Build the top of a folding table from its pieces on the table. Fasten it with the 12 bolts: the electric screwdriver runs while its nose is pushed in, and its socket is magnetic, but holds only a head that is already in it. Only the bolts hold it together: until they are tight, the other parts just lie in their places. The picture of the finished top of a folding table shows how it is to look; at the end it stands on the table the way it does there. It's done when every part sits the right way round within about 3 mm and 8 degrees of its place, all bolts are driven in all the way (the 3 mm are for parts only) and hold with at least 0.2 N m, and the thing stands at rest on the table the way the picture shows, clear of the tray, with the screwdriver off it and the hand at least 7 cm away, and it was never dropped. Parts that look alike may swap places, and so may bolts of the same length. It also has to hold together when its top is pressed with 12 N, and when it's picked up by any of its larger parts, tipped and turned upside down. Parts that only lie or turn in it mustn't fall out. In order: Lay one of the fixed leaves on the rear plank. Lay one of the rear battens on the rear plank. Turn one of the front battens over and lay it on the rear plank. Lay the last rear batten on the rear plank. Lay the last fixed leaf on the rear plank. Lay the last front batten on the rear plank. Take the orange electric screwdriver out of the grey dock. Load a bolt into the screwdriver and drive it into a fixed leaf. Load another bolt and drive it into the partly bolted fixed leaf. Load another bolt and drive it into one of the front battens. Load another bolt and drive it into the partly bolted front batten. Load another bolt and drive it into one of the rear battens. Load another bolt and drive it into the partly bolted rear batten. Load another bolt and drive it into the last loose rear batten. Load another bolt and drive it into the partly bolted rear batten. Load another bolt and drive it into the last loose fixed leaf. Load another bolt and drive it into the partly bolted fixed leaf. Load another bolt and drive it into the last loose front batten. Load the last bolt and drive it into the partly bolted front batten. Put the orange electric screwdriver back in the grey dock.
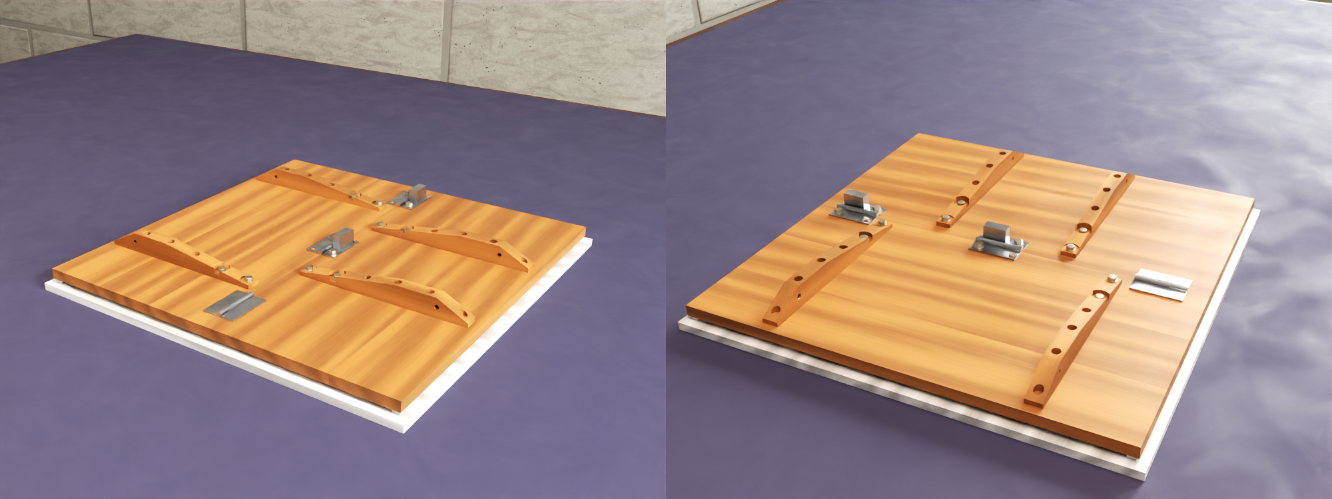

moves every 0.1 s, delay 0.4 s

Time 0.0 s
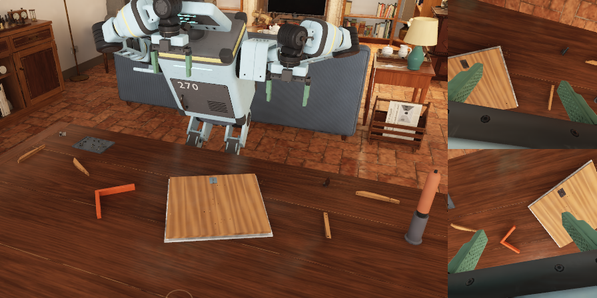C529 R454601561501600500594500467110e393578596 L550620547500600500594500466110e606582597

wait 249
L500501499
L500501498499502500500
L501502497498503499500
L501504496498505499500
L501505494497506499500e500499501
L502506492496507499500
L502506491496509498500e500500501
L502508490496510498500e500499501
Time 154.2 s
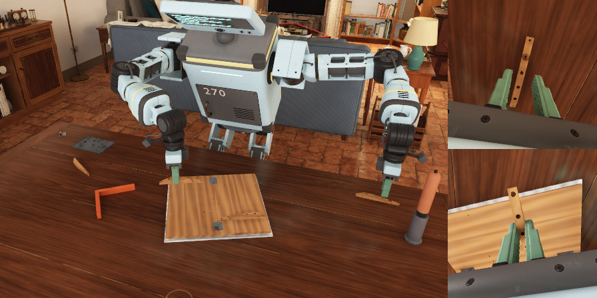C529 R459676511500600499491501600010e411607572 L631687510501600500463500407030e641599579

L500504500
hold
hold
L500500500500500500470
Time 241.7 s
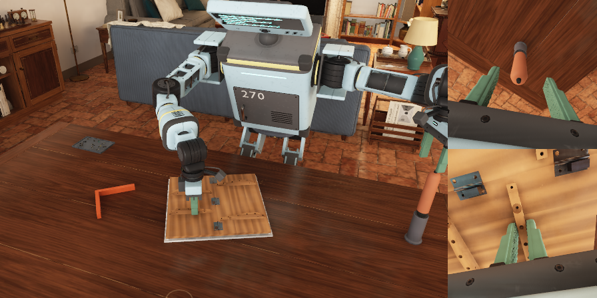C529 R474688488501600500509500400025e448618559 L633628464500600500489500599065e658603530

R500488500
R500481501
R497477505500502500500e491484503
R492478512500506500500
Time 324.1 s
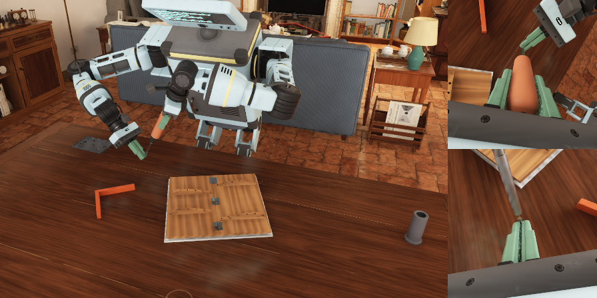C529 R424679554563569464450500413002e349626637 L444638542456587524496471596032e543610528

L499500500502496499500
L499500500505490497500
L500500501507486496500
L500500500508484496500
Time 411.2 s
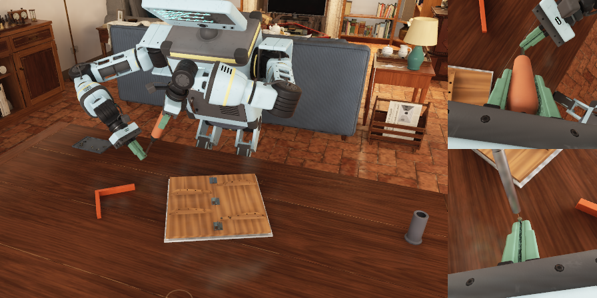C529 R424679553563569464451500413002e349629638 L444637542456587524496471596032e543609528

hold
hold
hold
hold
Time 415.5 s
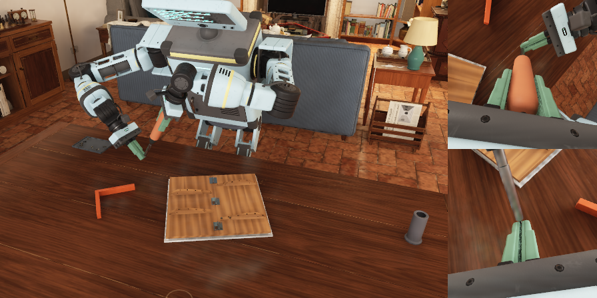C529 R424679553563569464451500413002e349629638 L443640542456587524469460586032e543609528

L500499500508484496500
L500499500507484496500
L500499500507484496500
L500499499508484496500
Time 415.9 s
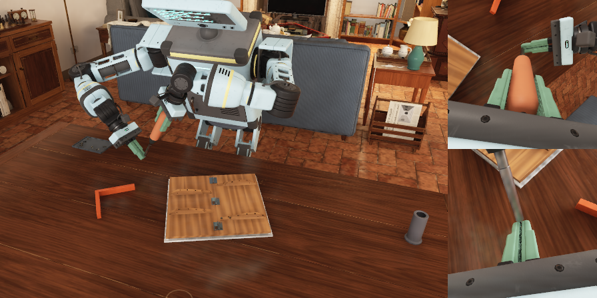C529 R424679554563569464451500413002e349629638 L443640542457587525447453571032e543608528

L500499499508484496500e501494500
L500499500507484496500
L500499500507484496500
L500499500505489498500
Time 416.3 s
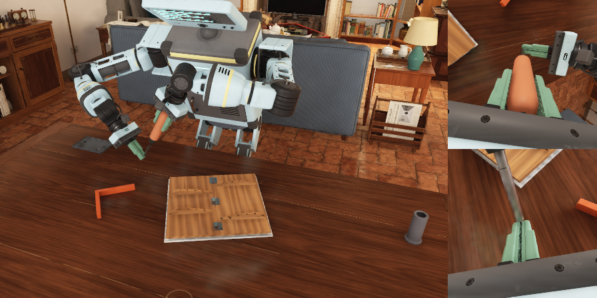C529 R424679554563569464451500413002e349629638 L443640542457587525429450550032e543607528

hold
L499499500500499500500
hold
hold
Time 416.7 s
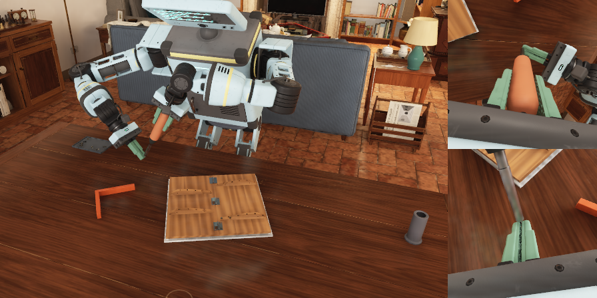C529 R424679554563569464451500413002e349629638 L443640543457587525418451528032e543605528

hold
hold
hold
hold
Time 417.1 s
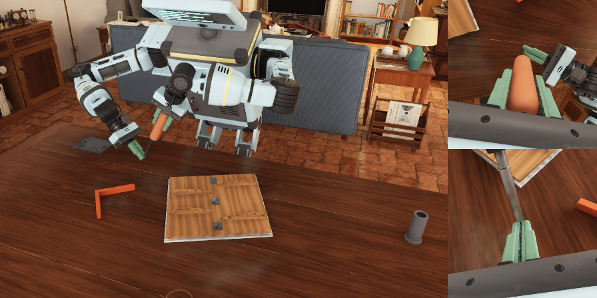C529 R424679554563569464451500413002e349629638 L443640543457587525417451528032e543605528

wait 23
R501501500500500500514
R501501500500500500508
R500500500
hold
hold
R499500500 L501498499
R498499501 L503496499
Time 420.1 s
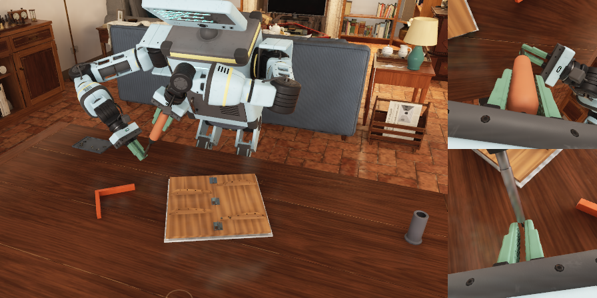C529 R424679554563569464451500413009e349629638 L443640543457587524417451527032e543605528

R494498504500500501500 L506492497500500500500
R489498508501500503500 L510490494499500498500
R479499513503500506500 L517490490498500496500
R470500519504500509500e494484518 L524492486497500494500
R465501524506499511500 L528494483496500493500
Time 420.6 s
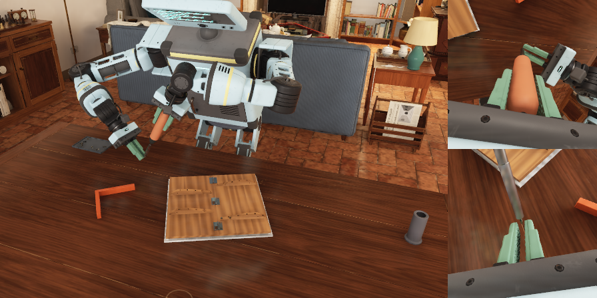C529 R423679554562569464451500413009e349629638 L443639542457587524417451528032e543605528

R461502527507499513500 L531496481495500491500
R458503528507499514500 L531497481494500490500
R456503528507499515500 L531497481494500490500
R456502528507499515500 L530498481495500491500
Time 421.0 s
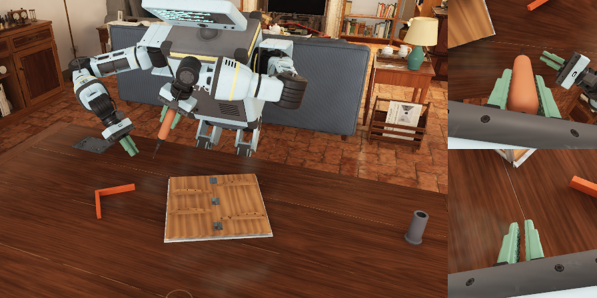C529 R411678562553579469451499413009e347623647 L454635536465591520413460530032e549600528

R457501528508498514500 L531500481495500491500
R457502528508498514500 L531500481495500490500
R457503528508499515500 L530500482495500490500
R456502528508499515500 L528503483495500491500e511492503
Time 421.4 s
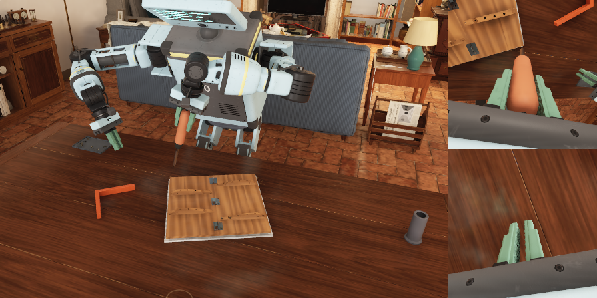C529 R392679575535591479452497412009e346617658 L467634527479597512408476533032e554596529

R456501528508499515500 L526505484495500492500
R456501528508499515500 L520508488496500494500
R456501529508499514500 L513512493498500496500
R459501527507499513500 L505511497499500498500
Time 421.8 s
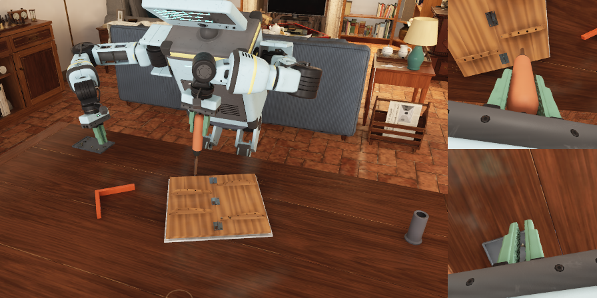C529 R373680588514599491455498411009e346613666 L480635519493600503406492534032e559593530

R463503524506499513500 L501508499
R471505519505499510500
R481508513504500507500 L500500500
R490508507502500504500
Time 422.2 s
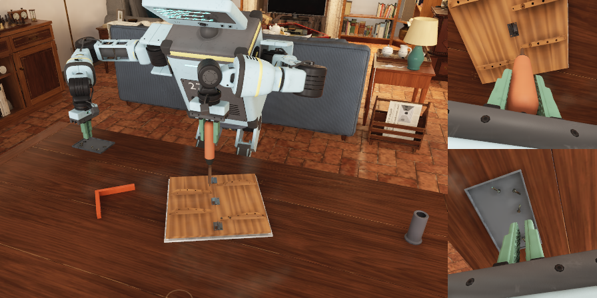C529 R356680599496600501456499410009e347610672 L486640515500600500406500534032e562594530

R496507502
R499504501
hold
hold
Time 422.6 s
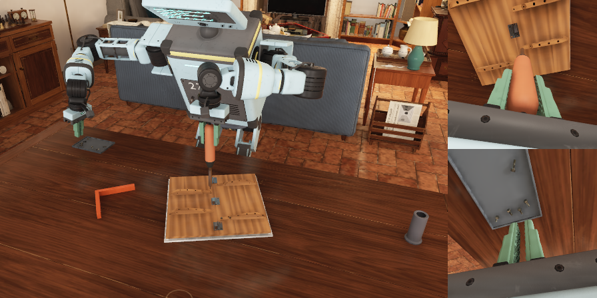C529 R344683606482598508457499410009e348609676 L486641515500600499406500534032e562595530

hold
hold
hold
hold
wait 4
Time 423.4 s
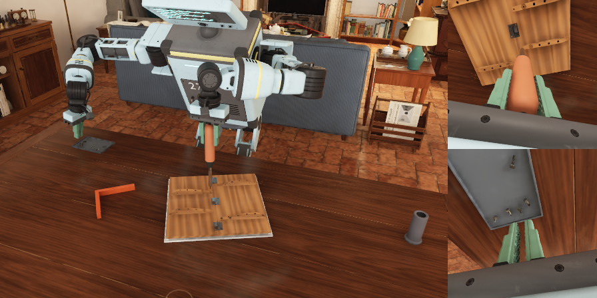C529 R344684607482598508457499410009e348609676 L486641515500600499406500534032e562595530

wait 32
L501501500
L501503500
L501505501
L500505501
L500504501
L500503500
L500502500
L500502500
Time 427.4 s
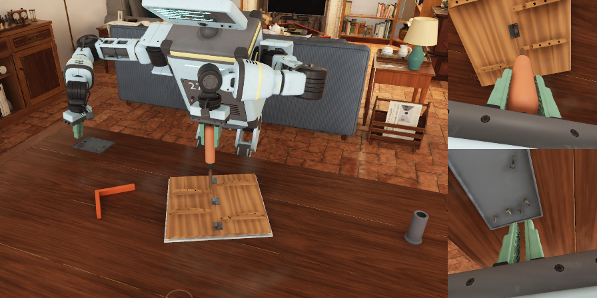C529 R344684607482598508457499410009e348609676 L487643515500600499406500534032e562596530

hold
hold
hold
hold
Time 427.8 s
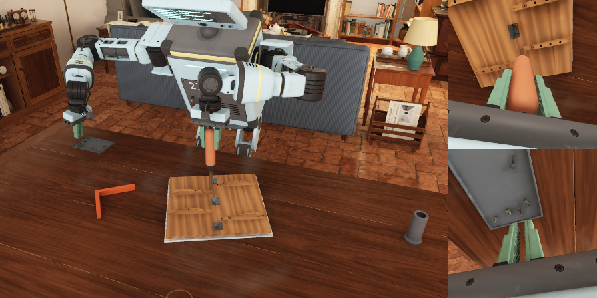C529 R344684607482598508457499410009e348609676 L487645515500600499406500534032e562597530

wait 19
R500501500
R500502500 L500500500
R500504500501500500500 L500502500
R500507500 L500505500
R500510500 L500506500
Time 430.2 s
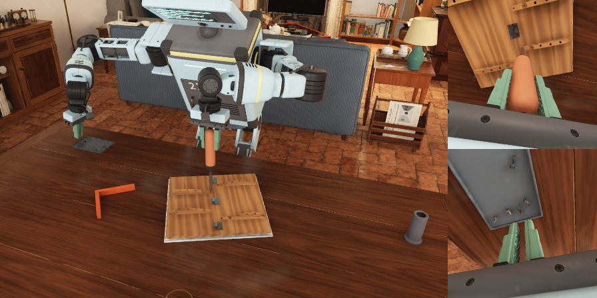C529 R344684607482598508457499410009e348609676 L487645515500600499406500534032e562597530

R499511500 L500507500
R499511500 L500508500
R500509500
R500507499
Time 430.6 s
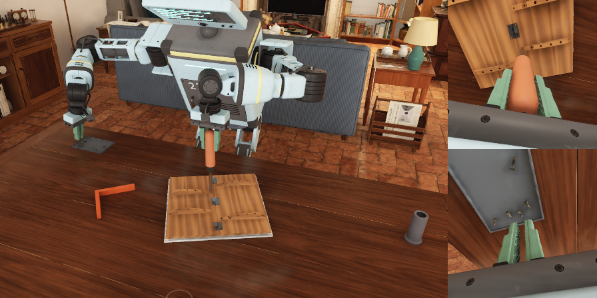C529 R344687607482598509457500410009e348610675 L487647515500600499406500534032e563598530

R500505499
R500503499 L500507500
R500502500
hold
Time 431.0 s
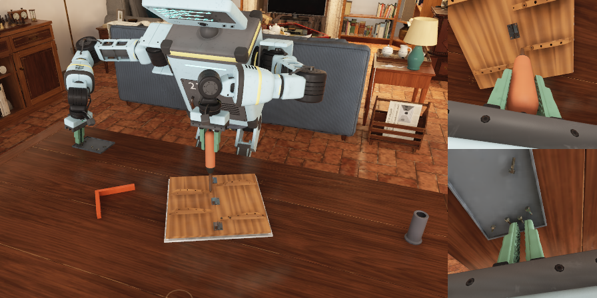C529 R344691607482598508457500410009e347611674 L487647515500600499406500534032e562598530

hold
R500501500500500500491
hold
hold
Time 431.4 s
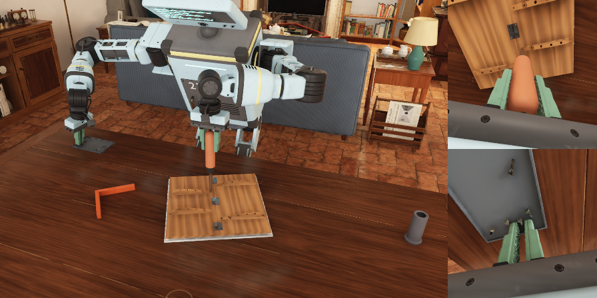C529 R344692607482598508457500410009e347611673 L487647515500600499406500534032e562598530

hold
hold
hold
hold
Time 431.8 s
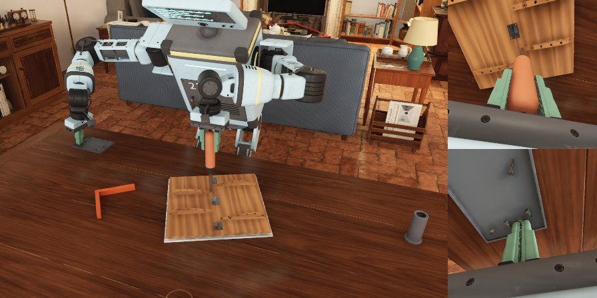C529 R344692606482598508457499410001e347611673 L487647515500600499406500534032e562598530

hold
L500506500
hold
L500507500
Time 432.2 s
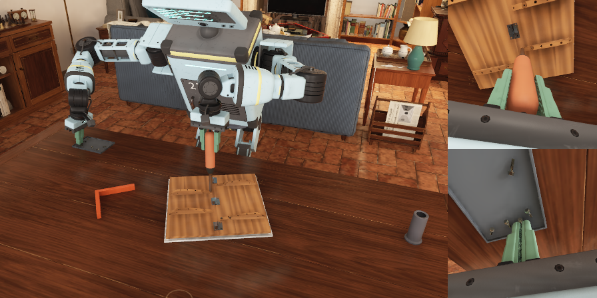C529 R344692606482598508457500410002e347611673 L487647515500600499406500534032e562598530

hold
hold
hold
hold
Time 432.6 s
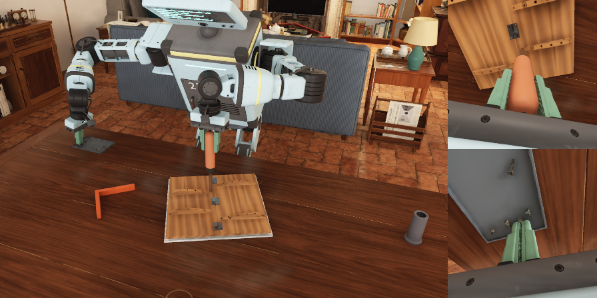C529 R344692607482598508457500410002e347611673 L487648515500600499406500534032e562598530

hold
hold
hold
hold
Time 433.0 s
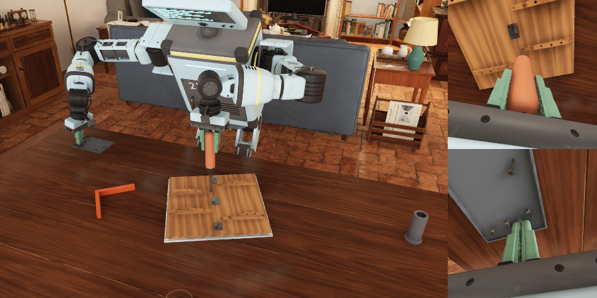C529 R344692607482598508457500410002e347611673 L487648515500600499406500534032e562598530

hold
L500507499
hold
hold
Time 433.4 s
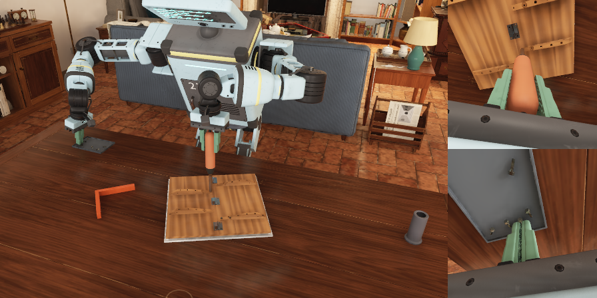C529 R344692607482598508457500410002e347611673 L487648515500600499406500534032e562598530

hold
hold
hold
hold
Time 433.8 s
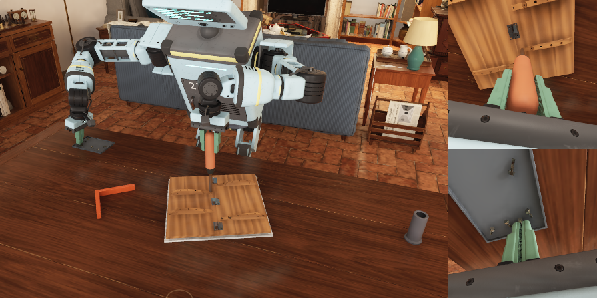C529 R344692607482598508457500410002e347611674 L487648515500600499406500534032e562598530

hold
hold
L500506500
hold
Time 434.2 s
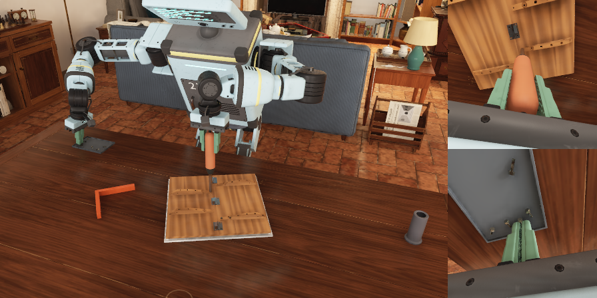C529 R344692607482598508457500410002e347611674 L487648515500600499406500534032e562598530

L500507500
hold
hold
hold
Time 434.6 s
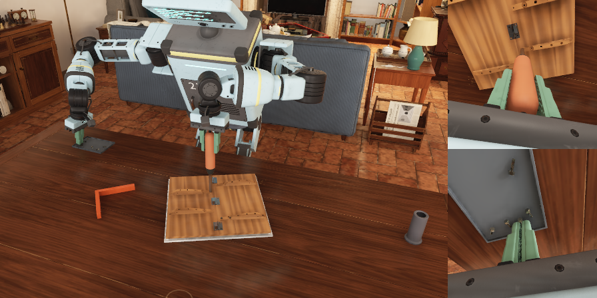C529 R344692607482598508457500410002e347611673 L487648515500600499406500533032e562598530

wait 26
R500499499 L501504500
R500496499 L501501500
R503491498 L500495500
R507487496499500498500 L499489500
R514487490498500496500 L496484502501503502500
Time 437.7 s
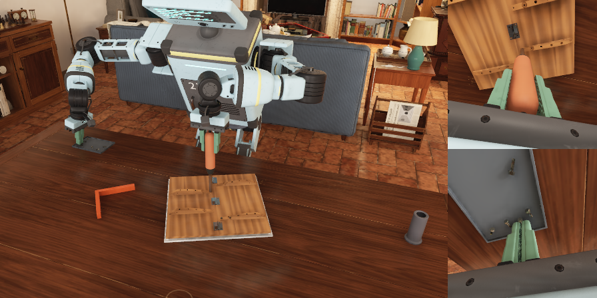C529 R344692607482598508457500410002e347611673 L487648515500600499406500534032e562598530

R523489484497501493500 L492481505501507503500
R533493479496501491500 L486484509502512505500
R538496476494501490500 L480486512503516507500
R540497474494501489500 L476489515503520509500
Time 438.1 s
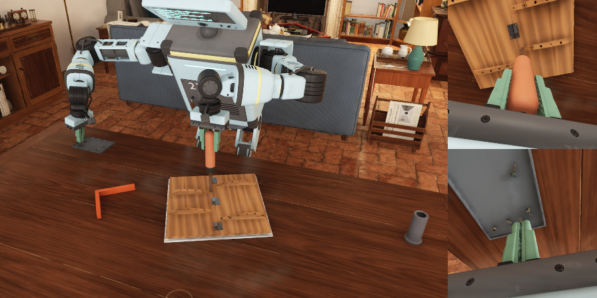C529 R346688605484598507457500410002e347611674 L486645515500600499406500534032e562597530

R540497474494501489500e497505482 L474491517502521510500
R540497474494501489500 L474492517502521510500e491503498
R540495473494501489500 L474493517501521511500
R540495474494501488500e500505479 L474492516500521512500
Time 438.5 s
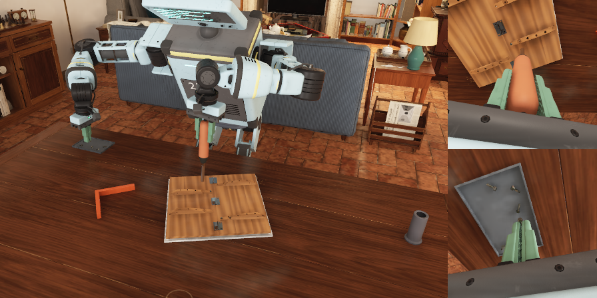C529 R361685595497600500456499410002e346614667 L479638520491600504416490553032e559596529

R540495473494501489500 L474494516500521512500
R540497473494501489500 L473495516499520512500
R540498475494501488500 L473496517499520512500
R541496475494501488500 L473495517498519513500
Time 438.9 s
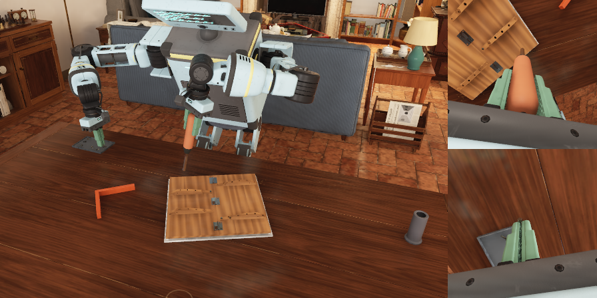C529 R379683583514599491454499411002e346616658 L468635527478597511440477577032e555598529

R541496475494501489500 L475497516497518512500
R541496474494501489500e504509476 L479500513497515510500
R540496474494501489500 L482504511498510508500
R536496477495501490500 L487508508499505505500
